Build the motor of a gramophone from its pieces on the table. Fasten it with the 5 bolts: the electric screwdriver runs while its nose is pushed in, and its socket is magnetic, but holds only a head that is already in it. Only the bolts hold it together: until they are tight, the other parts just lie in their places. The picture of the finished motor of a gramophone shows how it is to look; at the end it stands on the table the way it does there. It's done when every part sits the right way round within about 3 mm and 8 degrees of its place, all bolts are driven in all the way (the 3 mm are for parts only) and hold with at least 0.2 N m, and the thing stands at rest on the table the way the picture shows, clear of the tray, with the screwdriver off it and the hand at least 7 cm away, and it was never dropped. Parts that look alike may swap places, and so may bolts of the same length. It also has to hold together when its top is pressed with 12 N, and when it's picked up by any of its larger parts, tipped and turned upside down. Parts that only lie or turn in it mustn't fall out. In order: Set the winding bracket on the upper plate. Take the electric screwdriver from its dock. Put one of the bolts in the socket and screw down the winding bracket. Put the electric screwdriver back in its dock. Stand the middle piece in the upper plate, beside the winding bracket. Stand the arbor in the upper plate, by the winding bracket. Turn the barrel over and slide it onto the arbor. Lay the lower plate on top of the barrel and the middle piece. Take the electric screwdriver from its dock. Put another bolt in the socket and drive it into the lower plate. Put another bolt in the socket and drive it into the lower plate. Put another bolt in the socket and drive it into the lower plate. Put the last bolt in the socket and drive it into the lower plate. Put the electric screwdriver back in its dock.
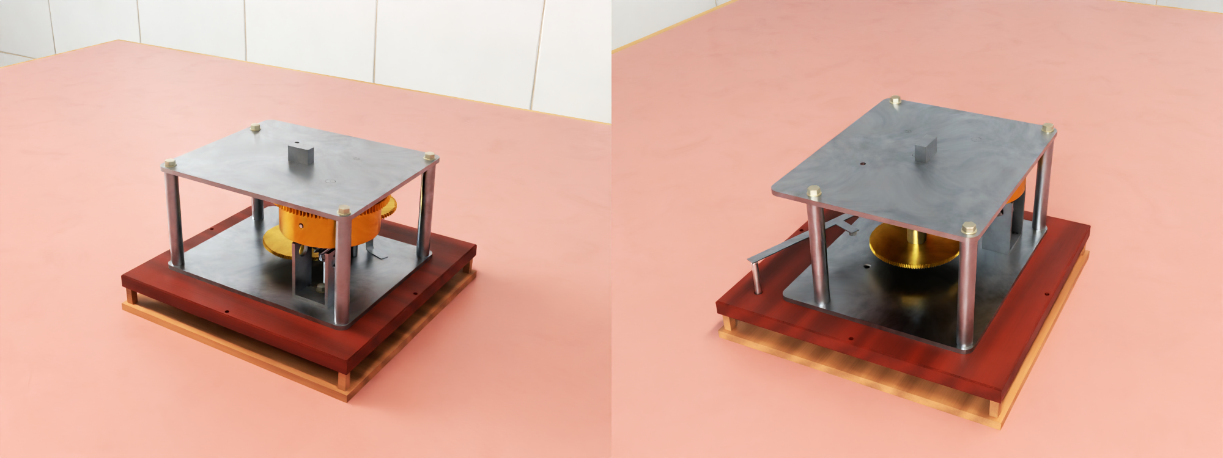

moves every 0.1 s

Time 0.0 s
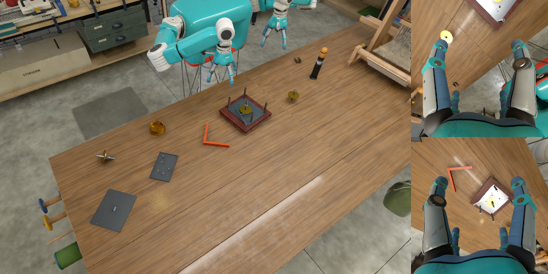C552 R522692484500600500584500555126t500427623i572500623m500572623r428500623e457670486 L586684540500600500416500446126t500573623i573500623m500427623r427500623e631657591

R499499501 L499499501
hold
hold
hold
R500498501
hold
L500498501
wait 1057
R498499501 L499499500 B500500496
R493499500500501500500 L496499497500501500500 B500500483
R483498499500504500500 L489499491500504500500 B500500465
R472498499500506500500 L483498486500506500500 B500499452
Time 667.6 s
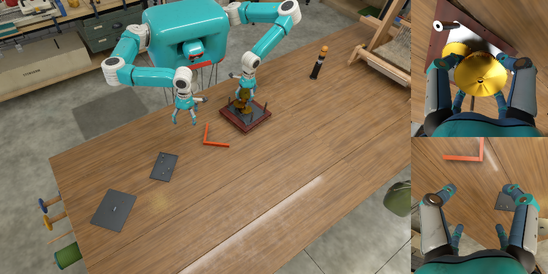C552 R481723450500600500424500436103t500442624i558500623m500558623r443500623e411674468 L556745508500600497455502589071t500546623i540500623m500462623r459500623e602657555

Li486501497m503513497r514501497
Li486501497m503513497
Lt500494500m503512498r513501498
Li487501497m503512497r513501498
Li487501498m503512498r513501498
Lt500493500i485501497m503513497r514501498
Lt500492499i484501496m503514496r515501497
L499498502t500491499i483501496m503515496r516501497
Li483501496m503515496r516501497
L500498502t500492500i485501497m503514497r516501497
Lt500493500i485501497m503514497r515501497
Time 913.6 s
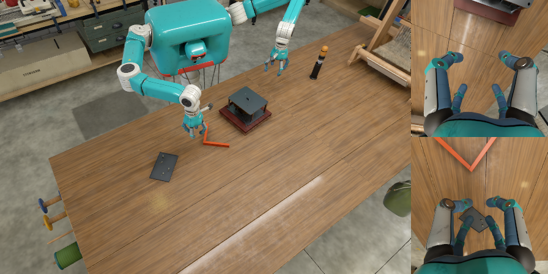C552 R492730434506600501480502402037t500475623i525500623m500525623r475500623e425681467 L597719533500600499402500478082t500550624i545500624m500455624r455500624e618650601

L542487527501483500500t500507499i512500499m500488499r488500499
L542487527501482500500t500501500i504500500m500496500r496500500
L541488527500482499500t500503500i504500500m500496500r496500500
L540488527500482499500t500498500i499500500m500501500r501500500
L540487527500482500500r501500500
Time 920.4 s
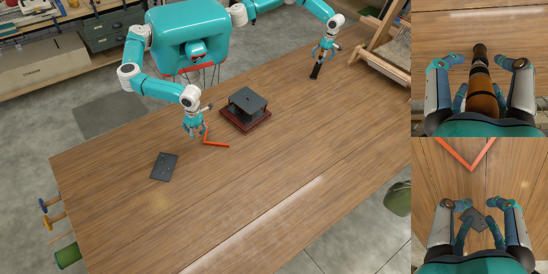C552 R492730434506600501480502402037t500475623i525500623m500525623r475500623e425681467 L673736579500600500475500403070t500542623i542500623m500458623r458500623e619663624

L499499500
L499500500t500492500i492500500m500508500r508500500
Lt500488500i488500500m500512500r512500500
Lt500488500i488500500m500512500r512500500
Lt500488500i488500500m500512500r512500500
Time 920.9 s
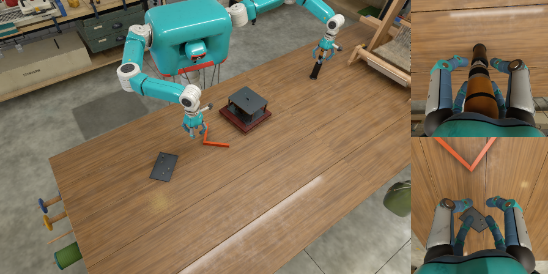C552 R492730434506600501480502402037t500475623i525500623m500525623r475500623e425681467 L673736579500600500475500403051t500532623i533500623m500468623r467500623e619663624

Lt500488500i488500500m500512500r512500500
Lt500494500i493500500m500507500r507500500
Lt500493497i489500496m500511496r511500496
Lt500485492i478500489m500522489r521500489
Lt500477487i468500480m500531480r530500481
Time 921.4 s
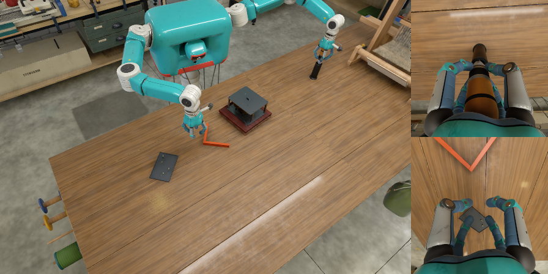C552 R492730434506600501480502402037t500475623i525500623m500525623r475500623e425681467 L673736579500600500475500403030t500522622i523500623m500478622r479500622e619663624

Lt500478487i468500480m500531480r529500481
Lr528500483
Lm500530481
Lt500479488
hold
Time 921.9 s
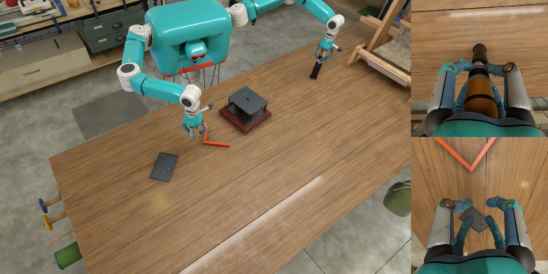C552 R492730434506600501480502402037t500475623i525500623m500525623r475500623e425681467 L673736579500600500475500403028t500521622i523500622m500479622r480500621e619663624

Li468500480
hold
hold
hold
Lm501530481
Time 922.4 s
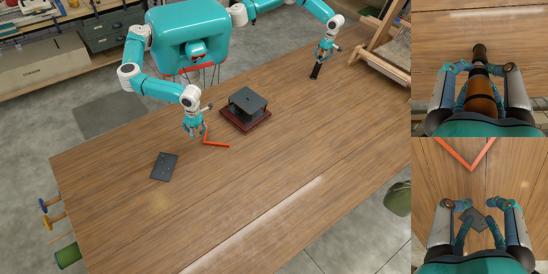C552 R492730434506600501480502402037t500475623i525500623m500525623r475500623e425681467 L673736579500600500475500403028t500521622i523500622m500479622r480500621e619663624

Lm501530481
Lm501530481
Lm501530481
Lm501530481
Lm501530481
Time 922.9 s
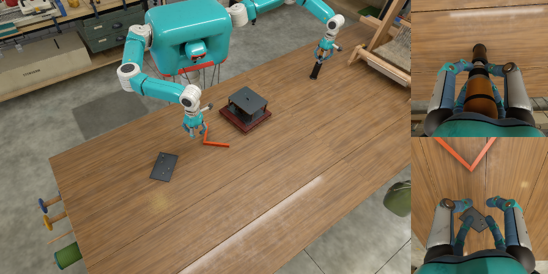C552 R492730434506600501480502402037t500475623i525500623m500525623r475500623e425681467 L673736579500600500475500403028t500521622i523500622m500479622r480500621e619663624

Lm501530481
Lm501530481
Lm501530481
Lm501530481
Lm501530481
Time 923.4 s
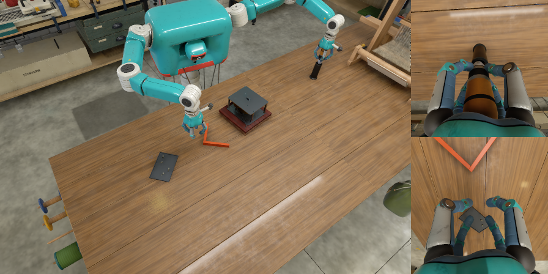C552 R492730434506600501480502402037t500475623i525500623m500525623r475500623e425681467 L673736579500600500475500403028t500521622i523500622m500479622r480500621e619663624

Lm501530481
Lm501530481
Lm501530481
Lm502530481
Lm502530481
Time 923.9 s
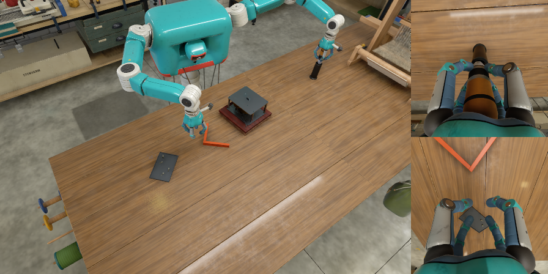C552 R492730434506600501480502402037t500475623i525500623m500525623r475500623e425681467 L673736579500600500475500403028t500521622i523500622m500479622r480500621e619663624

Lm502530481
Lm502530481
Lm502530481
Lm502530481
Lm502530481r527501484
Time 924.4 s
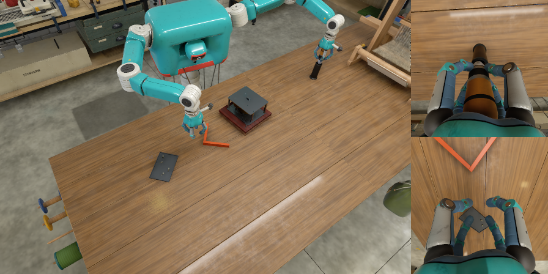C552 R492730434506600501480502402037t500475623i525500623m500525623r475500623e425681467 L673736579500600500475500403028t500521622i523500622m500479622r480500621e619663624

Lm502530481
Li468501479m502530481
Lm502530481
Lm502530481r527501484
Lm502530481r527501484
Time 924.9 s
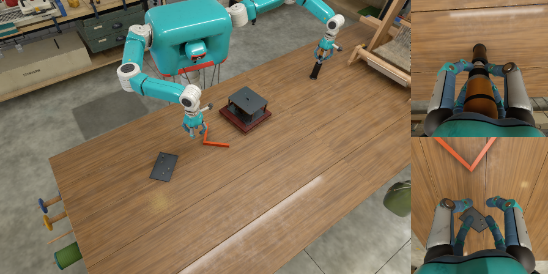C552 R492730434506600501480502402037t500475623i525500623m500525623r475500623e425681467 L673736579500600500475500403028t500521622i523500622m500479622r480500621e619663624

Lm502530481r527501484
Lm502530481r527501484
Lm502530481r527501484
Li468501479m502530481r527501484
Li468501479m503530481r527501484
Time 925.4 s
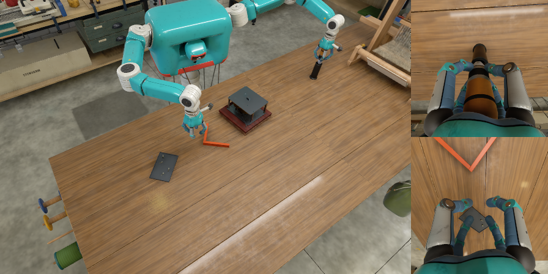C552 R492730434506600501480502402037t500475623i525500623m500525623r475500623e425681467 L673736579500600500475500403028t500521622i523500622m500479622r480500621e619663624

Li468501479m503530481r527501484
Li468501479m503530481r527501484
Li468501479m503530481r527501484
Li468501479m503530481r527501484
Li468501479m503530481r527501484
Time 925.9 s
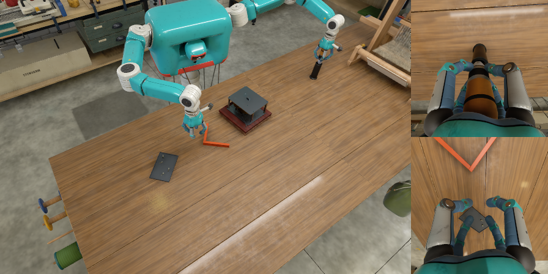C552 R492730434506600501480502402037t500475623i525500623m500525623r475500623e425681467 L673736579500600500475500403028t500521622i523500622m500479622r480500621e619663624

Li468501479m503530481r527501484
Li468501479m503530481r527501484
Li468501479m503530481r527501484
Li468501479m503530481r527501484
Li468501479m503530481r527501484
Li467501479m503530481r527501484
Li467501479m503530481r527501484
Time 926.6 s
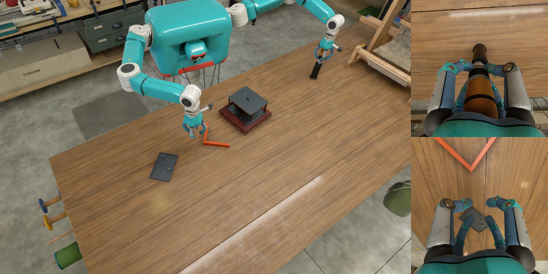C552 R492730434506600501480502402037t500475623i525500623m500525623r475500623e425681467 L673736579500600500475500403028t500521622i523500622m500479622r480500621e619663624

L500492500i467501479m503530481r527501484
L500484499i467501479m503530481r527501484
L500474499i467501479m503530481r526501484
L500465499i467501479m503530481r526501484
L499459500i467501479m503530481r526501484
